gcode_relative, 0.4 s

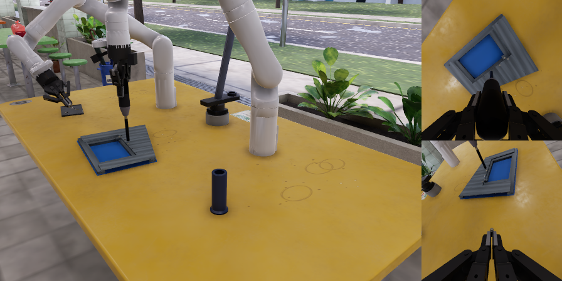R 517 -338 107, -31 67 -67, 93 7 -36, 2. L 425 19 222, 1 -1 -100, -71 -70 0, 37. Camera 914 1144 536, -56 -73 -39, -79 61 0

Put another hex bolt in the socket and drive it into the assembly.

T1 G91 G1 X0.0 Y0.0 Z0.0 A0.0 B0.0 C0.0 S0.0
T2 G91 G1 X0.0 Y-0.2 Z4.2 A0.0 B0.0 C0.0 S0.2
